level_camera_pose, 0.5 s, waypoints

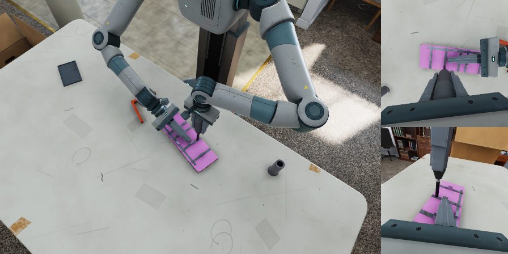R 16 1025 485, 70 48 -53, -60 -1 -80, 0. L 63 917 488, 0 100 0, -80 0 60, 37. Base. Camera 1056, 3 88 47, 100 -3 0
R504756371570548447440499420000 L516729372500600500420500560037 B500500500

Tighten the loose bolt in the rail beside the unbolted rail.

R504758371569550448440499420000 L516730372500600501420500560000
